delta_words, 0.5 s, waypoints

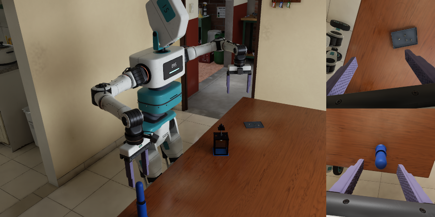R -132 726 964, 0 100 0, -56 0 -83, 76. L 431 700 1767, 0 100 0, 100 0 -7, 109. Base. Camera 1700, -2 41 91, 100 5 0

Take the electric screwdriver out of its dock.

R left 2 down 91 near 1 close 16 L right 0 tipaway 0 B500500500
